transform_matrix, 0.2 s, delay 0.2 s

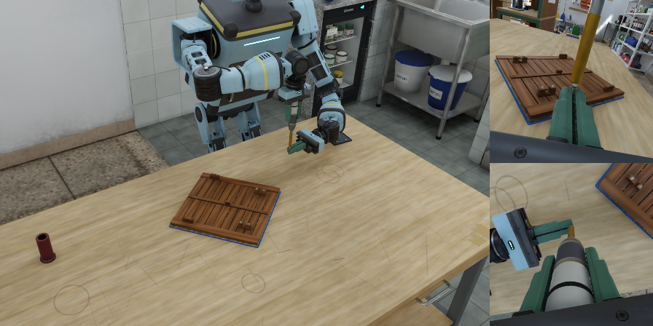R 450 -73 275, 1 0 -100, 2 -100 0, 31. L 451 -64 128, 5 -100 -6, -100 -5 1, 2. Base. Camera 1628 -1096 1143, -67 47 -57, 56 83 3
right matrix: 1.000 0.019 0.011 0.450 0.019 -1.000 0.003 -0.073 0.011 -0.003 -1.000 0.275; gripper: 0.031
left matrix: 0.008 -0.999 0.047 0.451 -0.063 -0.047 -0.997 -0.064 0.998 0.005 -0.063 0.128; gripper: 0.002
base: 0.000 0.000 0.000

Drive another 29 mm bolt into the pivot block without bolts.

right matrix: 1.000 0.019 0.012 0.452 0.019 -1.000 0.003 -0.075 0.012 -0.003 -1.000 0.270; gripper: 0.001
left matrix: 0.008 -0.999 0.046 0.451 -0.063 -0.047 -0.997 -0.064 0.998 0.005 -0.063 0.128; gripper: 0.000
